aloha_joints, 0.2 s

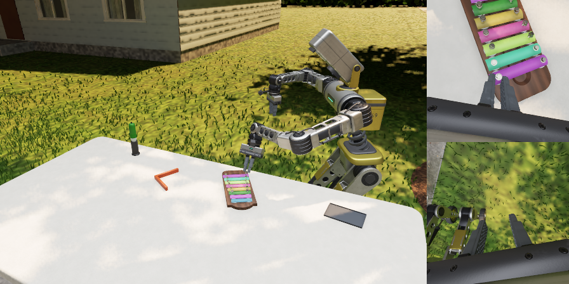R joints 84 80 -80 123 -89 94 25, 348 -330 153, 1 0 -100, 31 -95 0, 40. L joints 73 25 -88 84 -132 99 -55, 527 187 44, 25 45 -86, 90 -43 4, 11. Torso joints 354. Base. Camera 605 1526 835, 6 -90 -43, -100 -6 -2
[1.265, 0.439, -1.541, 1.472, -2.303, 1.725, -0.964, 0.10, 1.460, 1.389, -1.396, 2.139, -1.556, 1.633, 0.439, 0.36, 0.354, 0.000, 0.000, 0.000]

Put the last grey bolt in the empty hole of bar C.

[1.262, 0.437, -1.543, 1.469, -2.305, 1.722, -0.964, 0.08, 1.460, 1.389, -1.396, 2.139, -1.556, 1.633, 0.439, 0.36, 0.354, 0.000, 0.000, 0.000]
